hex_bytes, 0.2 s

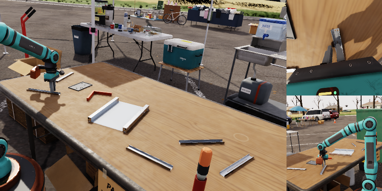R -548 636 1454, 1 100 0, -16 0 -99, 14. Base. Camera 659, 3 40 92, 100 -8 0

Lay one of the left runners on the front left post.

7FC80485C800800800E06800800800
